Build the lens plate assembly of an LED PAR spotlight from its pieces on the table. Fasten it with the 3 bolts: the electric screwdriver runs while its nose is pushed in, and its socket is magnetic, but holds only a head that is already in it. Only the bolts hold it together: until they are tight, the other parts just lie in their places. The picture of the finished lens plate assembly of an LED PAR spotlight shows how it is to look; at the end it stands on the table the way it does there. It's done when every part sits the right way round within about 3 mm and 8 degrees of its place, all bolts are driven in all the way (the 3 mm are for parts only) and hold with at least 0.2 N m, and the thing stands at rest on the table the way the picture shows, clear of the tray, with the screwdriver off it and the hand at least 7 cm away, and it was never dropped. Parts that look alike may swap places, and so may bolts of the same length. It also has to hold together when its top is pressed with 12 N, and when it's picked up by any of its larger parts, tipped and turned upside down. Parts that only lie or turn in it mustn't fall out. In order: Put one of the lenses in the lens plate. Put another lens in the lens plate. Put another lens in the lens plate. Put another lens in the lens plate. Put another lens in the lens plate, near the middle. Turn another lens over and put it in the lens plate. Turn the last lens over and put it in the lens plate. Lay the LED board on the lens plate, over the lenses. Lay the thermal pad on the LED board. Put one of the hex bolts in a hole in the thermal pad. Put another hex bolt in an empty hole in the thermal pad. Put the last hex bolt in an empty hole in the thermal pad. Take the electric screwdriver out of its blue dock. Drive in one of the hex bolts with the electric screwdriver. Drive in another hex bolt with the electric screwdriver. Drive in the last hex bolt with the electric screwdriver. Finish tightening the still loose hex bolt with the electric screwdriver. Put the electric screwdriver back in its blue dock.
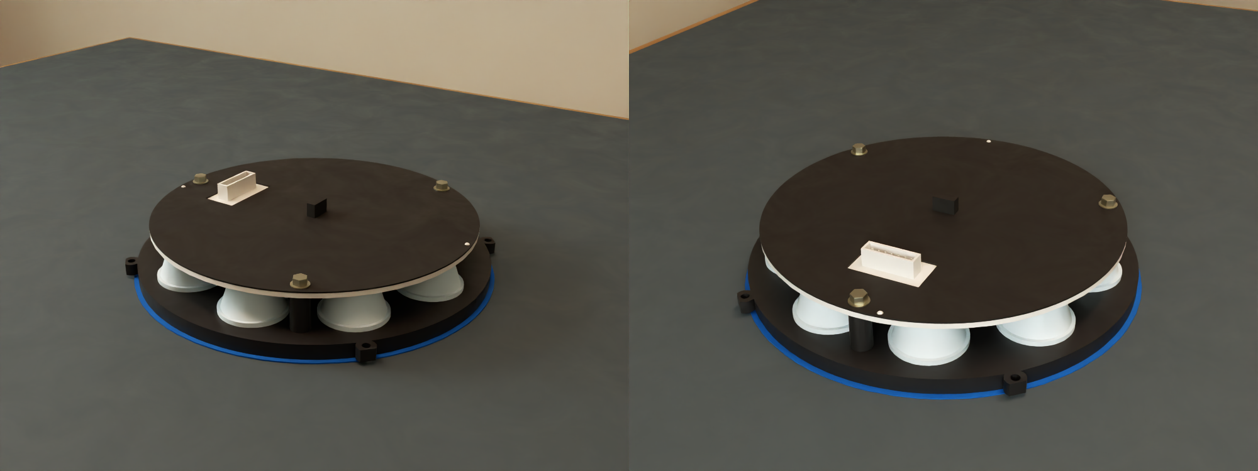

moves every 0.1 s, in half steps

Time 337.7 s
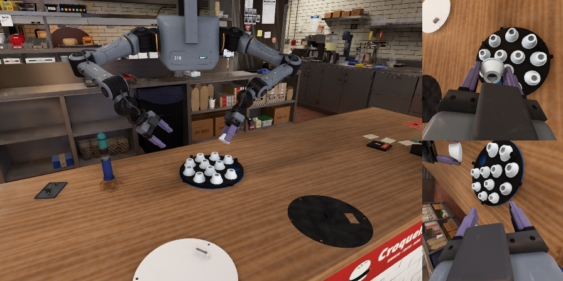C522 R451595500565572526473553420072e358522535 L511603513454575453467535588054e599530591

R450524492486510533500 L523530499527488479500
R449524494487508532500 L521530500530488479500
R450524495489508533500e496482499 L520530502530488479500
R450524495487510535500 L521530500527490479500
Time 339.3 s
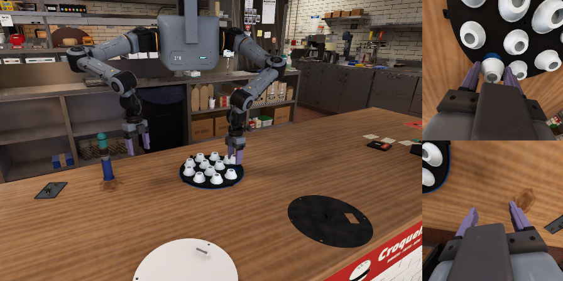C522 R421609496507600495438500421072e357518534 L524630514500600501452499588054e572530560

hold
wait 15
L500508500497500503500
L500518500496500507500
L501526501496500510500
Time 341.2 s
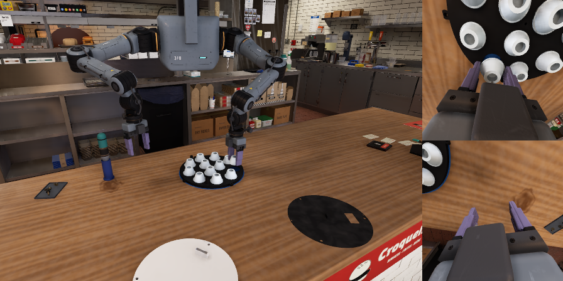C522 R421609496507600495438500421072e357518534 L524632514497600499453499588054e574532561

L500530500495500512500
L500526500493500510500
L500518500
L500510500497500503500
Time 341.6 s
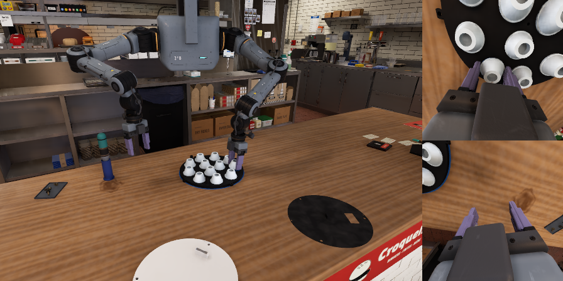C522 R421609496507600495438500421072e357518534 L525637514491599496452499588054e576535565

L500508500
L501506501
L500504500
L500502500
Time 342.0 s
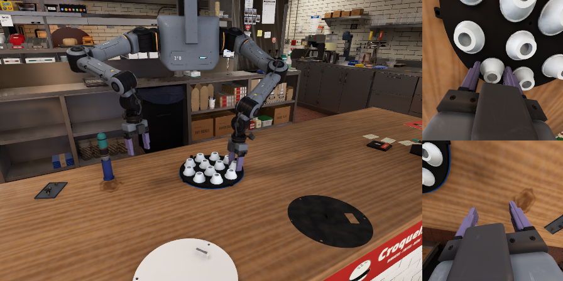C522 R421609496507600495438500421072e357518534 L525638514490599495452500588054e576535565

L503502500501500499500
hold
L504500501501500499500
L503502503501500496500
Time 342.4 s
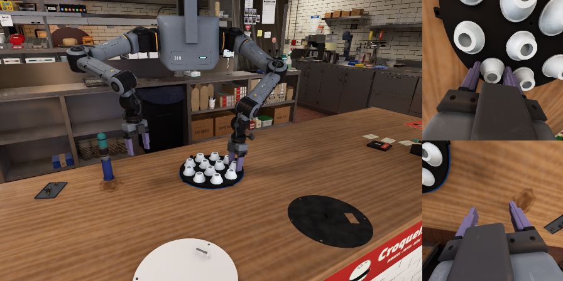C522 R421609496507600495438500421072e357518534 L525639514491599496453499588054e576535565

L503502503503500494500
L501504501504500493500
L501504501505500491500
L500504503505500491500
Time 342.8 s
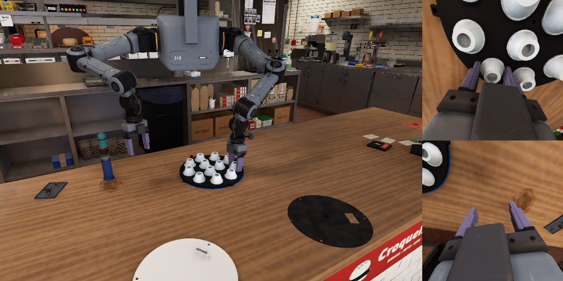C522 R421609496507600495438500421072e357518534 L525639514495600498452500588054e572535562

L500502503504500493514
L500502503503500497508
hold
L500502503500500500500
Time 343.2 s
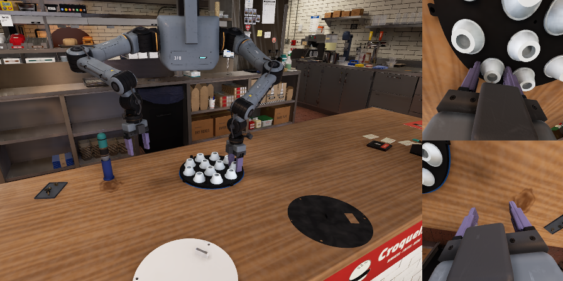C522 R421609496507600495438500421072e357518534 L525639514499600500452499588054e570535561

hold
hold
hold
hold
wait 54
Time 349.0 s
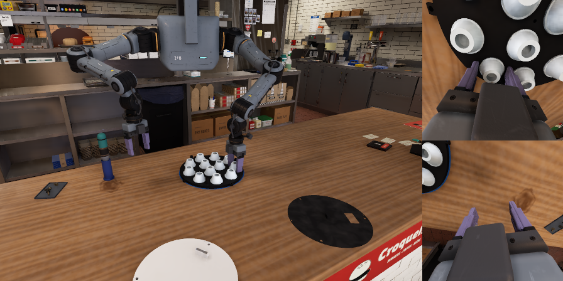C522 R421609496507600495438500421072e357518534 L525639514499600500452499588062e570535561

L500492500
L499474499
L503450497
L507422498
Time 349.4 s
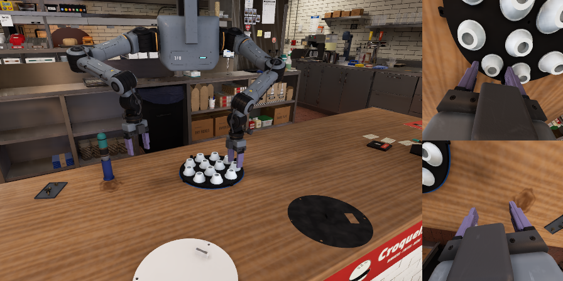C522 R421609496507600495438500421072e357518534 L525631514499600500452500588062e572533561

L523414502500496500500
L550432502500482500500e549458518
L575458504499470501500e555454526
L592476503499466501500
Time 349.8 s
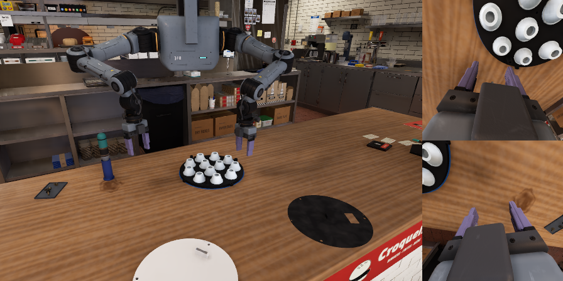C522 R421609496507600495438500421072e356518534 L538618515499600499439500580062e583524565

L599482501499466501500e554474544
L598484503499464504500
L599480504499464501500
L601480502499464501500
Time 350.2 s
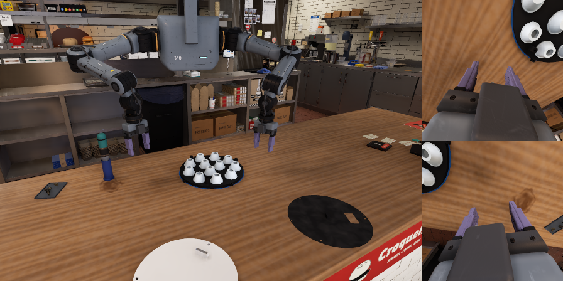C522 R421609496507600495438500421072e357518534 L559614515498600497420500560062e594519575

L600480500499464501500
L599482501499464501500
L593484501497466500500
L588484502497470500500e521482530
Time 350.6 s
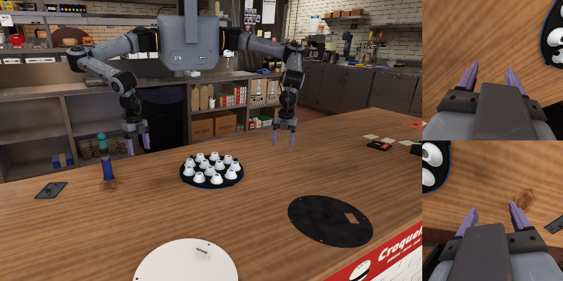C522 R421609496507600495438500421072e357518534 L578611515497600495408500540062e600516584

L577486502499474501500
L555490499499482501500
L531498501499488501500
L513500501
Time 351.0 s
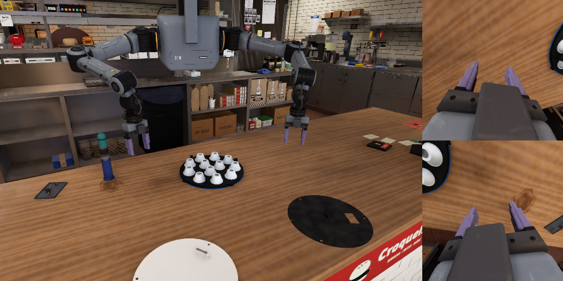C522 R421609496507600495438500421072e357518534 L591608516497600493403499526062e603514588

R500500500
hold
hold
hold
B503501500
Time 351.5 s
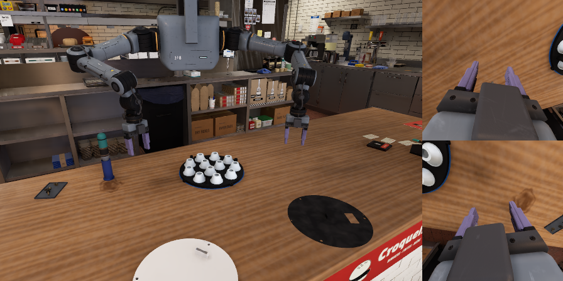C522 R421609496507600495438500421072e357518534 L591609516497600493403499525062e603514588

B509502500
B518505500
B527508501
B536510501
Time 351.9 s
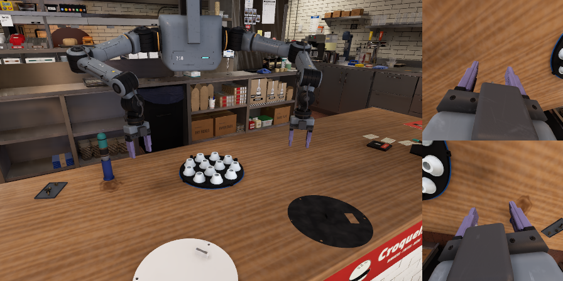C522 R425609488507600495438500421072e360518528 L596609508497600493403499525062e607514581

B544511501
B550513501
B556515501
B560517502
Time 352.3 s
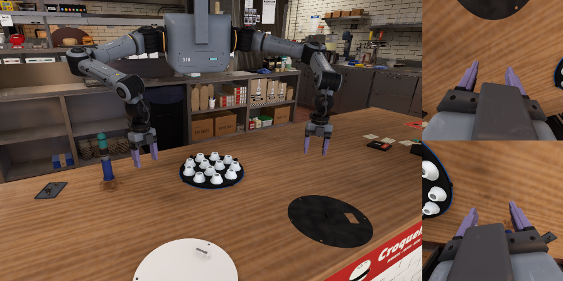C522 R435609469507600495439500421072e371518507 L605609490497600493403499525062e617514562

B563517502
B565518501
B566518501
B565518502
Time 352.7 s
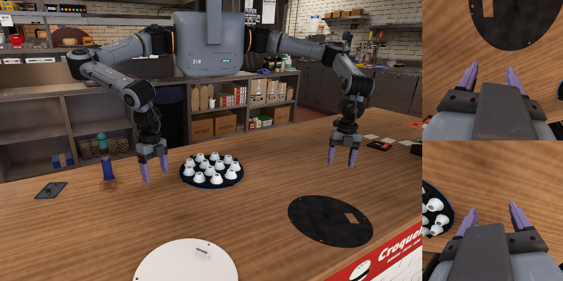C522 R451609439507600495439500421072e385518481 L622608461497600493403499524062e631514537

B563517502
B560516501
B555515501
B550513501
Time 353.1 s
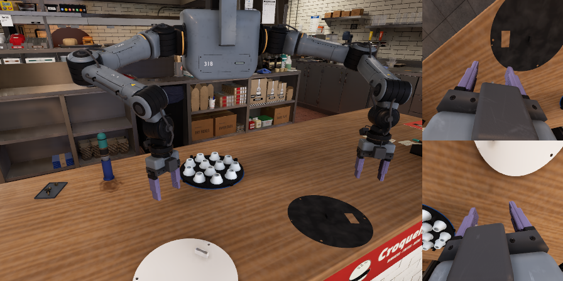C522 R465609416507600495439500420072e398518456 L635608438497600493403499524062e644514513

B543512501
B536510501
B528507501
B519505501
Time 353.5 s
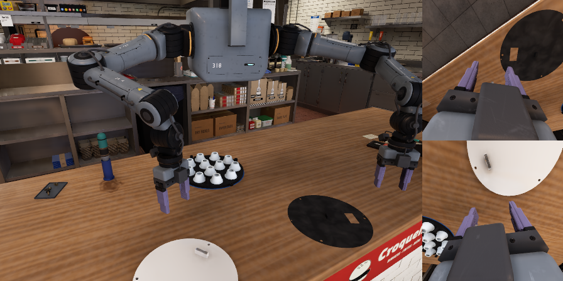C522 R472609402507600495440500420072e407518441 L642608425497600493403499524062e652514498

B510503500
hold
hold
hold
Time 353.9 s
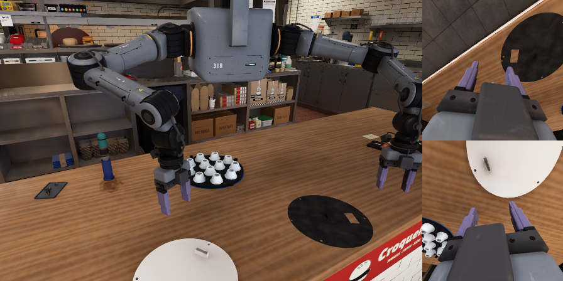C522 R473609401507600495440500420072e408518438 L643609424497600493403499524062e654514496

hold
hold
hold
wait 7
R500500500500500500464
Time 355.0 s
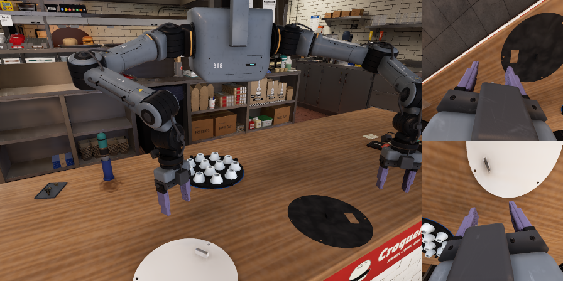C522 R473609401507600495440500420072e408518438 L643608424497600493403499524062e654514496

R510504492500498500500
R520510483501494501500
R538518470502490504500
R551524459503486506500
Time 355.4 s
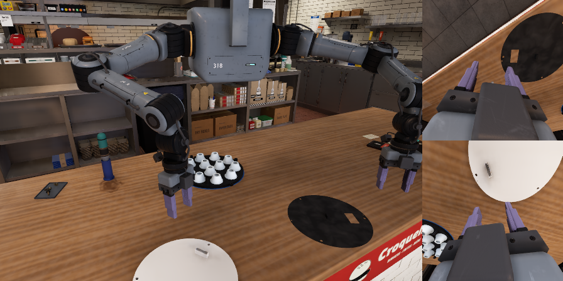C522 R477611397506600496443500418048e414519435 L643609424497600493403499524062e654514496

R559534456503482506500
R558542458503482506500
R545548468503486506500
R530550479
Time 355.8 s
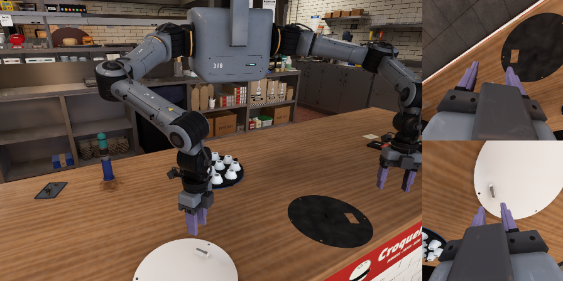C522 R488619389502600499453501412036e433524427 L643608424497600493403499524062e654514496

R515544489
R504532496
R499518499
hold
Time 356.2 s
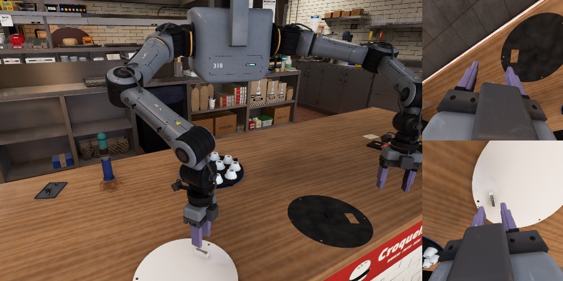C522 R491627387501600500454500411036e437528427 L643608424497600493403499524062e654514496

hold
hold
hold
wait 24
R500512500
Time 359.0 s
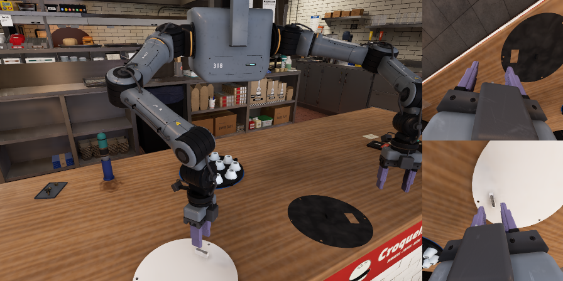C522 R491628387501600499454500411036e437528427 L643608424497600493403499524062e654514496

R500528500
R500540500
R500542500
R499534499
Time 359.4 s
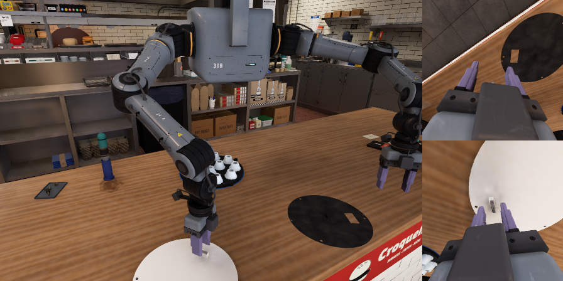C522 R491636387501600500454500411036e440531428 L643609424497600493403499524062e654514496

R500522500
R500514500
R500510500
R500508500
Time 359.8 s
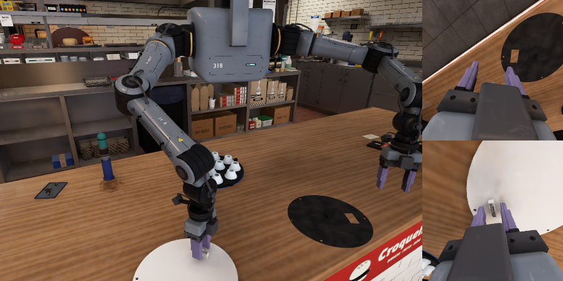C522 R491639387501600500454500411036e441533428 L643608424497600493403499524062e654514496

R500508500
hold
hold
R500500500500500500464
R500500500
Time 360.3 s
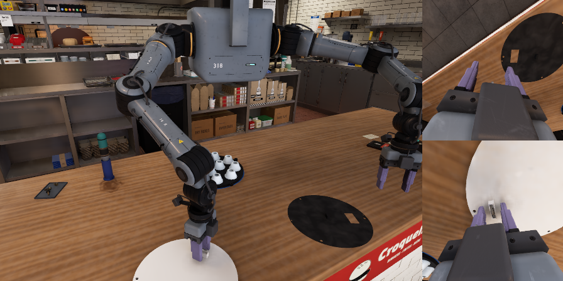C522 R491640387501600500454500411036e442534429 L643608424497600493403499524062e654514496

hold
hold
hold
hold
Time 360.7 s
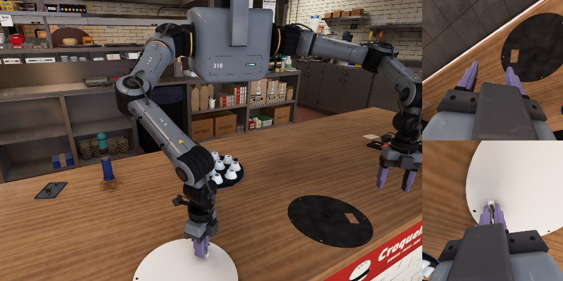C522 R491640387501600500454500411010e442534429 L643608424497600493403499524062e654514496

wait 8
R500496500
R501488499e497488494
R503468497
R501442496
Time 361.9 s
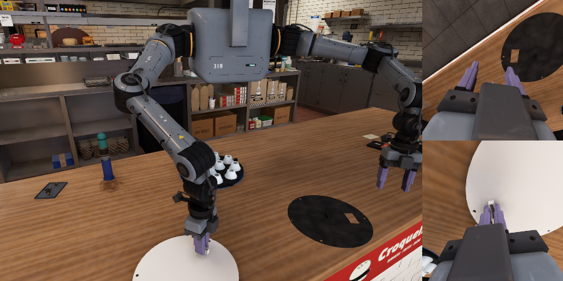C522 R491635388502600500454501411010e441532428 L643608424497600493403499524062e654514496

R501424496
R498420496
R499432499
R500454500
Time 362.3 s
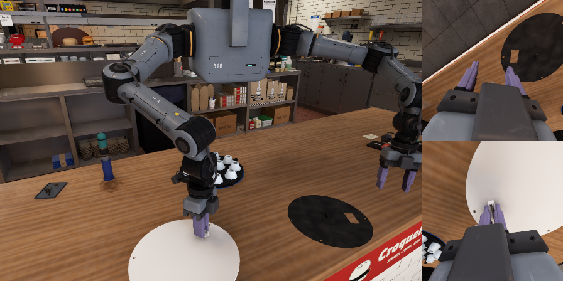C522 R491620387502600500454501411010e436525426 L643608424497600493403499524062e654514496

R500474500
hold
hold
hold
R501498499497500500500
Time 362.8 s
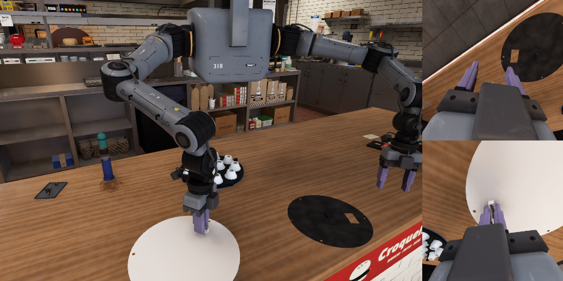C522 R491618387502600500454501411010e435523426 L643609424497600493403499524062e654514496

hold
hold
R499498499499500501500
B493498493
B479494479
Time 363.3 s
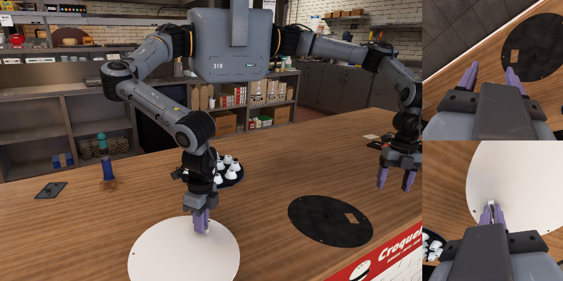C522 R491618388502600499453500412010e434523428 L642608423497600493403499524062e653514496

R493500505499500501500 B466490465
B460489459
B465490464
B478494478
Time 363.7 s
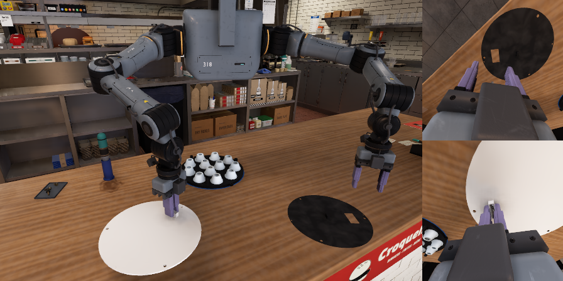C522 R466618407501600499444500417010e415523452 L621609426496600494406498535062e641514495

B489497489
B487494484
B475488470
R488502508 B464484460
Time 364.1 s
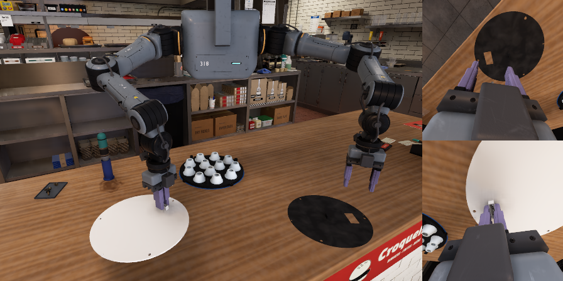C522 R457617415501600499439500421010e407523464 L612607424496600493408499540062e634514495

B464484460
B475489472
hold
hold
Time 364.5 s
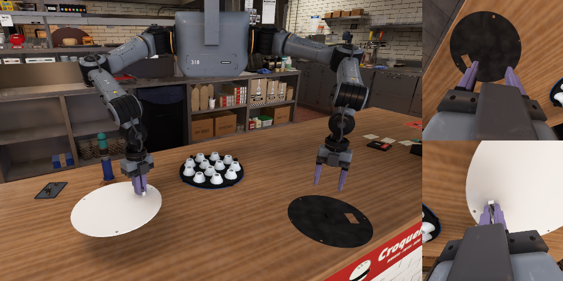C522 R438618433501600499432500426010e394523484 L594609429495600495412499548062e623514495

hold
hold
hold
hold
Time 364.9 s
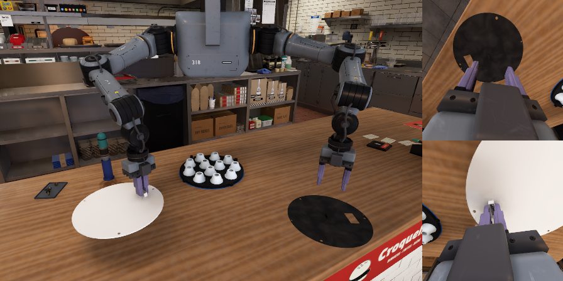C522 R439618431501600499433500426010e395523483 L595609428495600494412499548062e624514495

hold
hold
hold
hold
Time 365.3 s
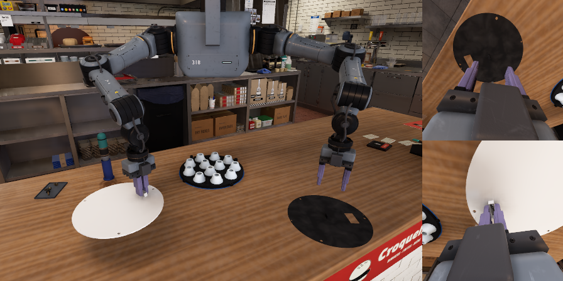C522 R439618431501600499433500426010e395523483 L595608427496600494412499548062e624514495

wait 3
R501498501499496501500
R506500505499488501500
R510500512499480501500
R515498516500472500500
